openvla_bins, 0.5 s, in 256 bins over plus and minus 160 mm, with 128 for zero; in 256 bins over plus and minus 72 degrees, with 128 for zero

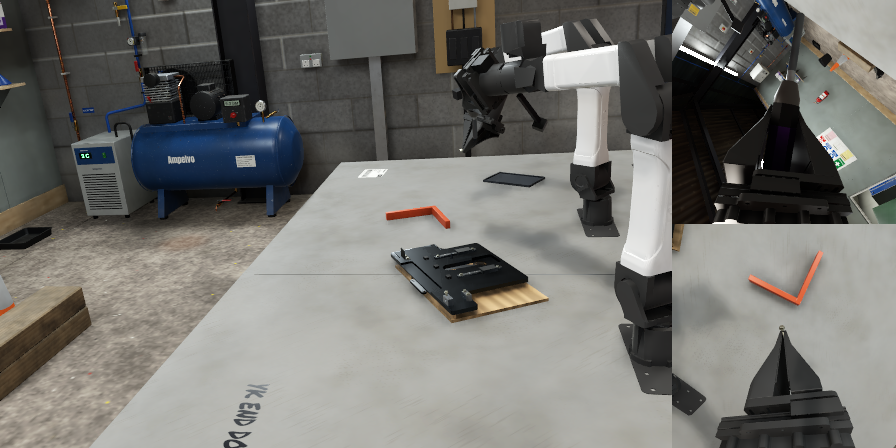R 322 -190 1624, -34 93 14, -68 -35 64, 2. L 274 -247 1307, -47 -10 88, -63 74 -25, 30. Camera 540, -10 -94 -32

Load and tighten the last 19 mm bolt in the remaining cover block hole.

118 131 46 118 102 136 0 130 131 142 130 126 127 65
